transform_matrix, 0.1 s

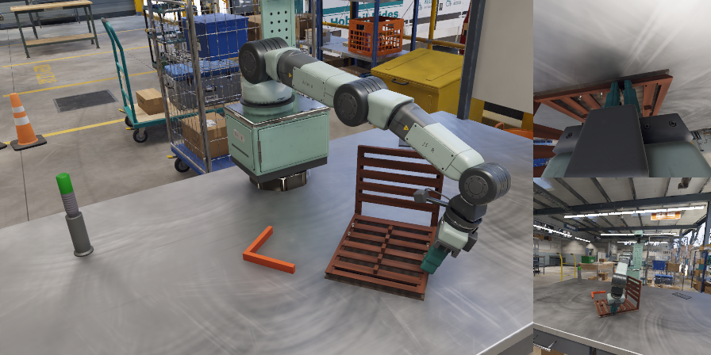R 606 30 32, -28 -22 -94, 61 -79 0, 11. Camera 1164 -625 656, -80 40 -44, 47 88 -6
matrix: 0.739 0.612 -0.281 0.606 0.573 -0.791 -0.215 0.030 -0.354 -0.002 -0.935 0.032; gripper: 0.011

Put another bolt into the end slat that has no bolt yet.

matrix: 0.739 0.612 -0.282 0.607 0.573 -0.791 -0.215 0.031 -0.354 -0.003 -0.935 0.041; gripper: 0.021
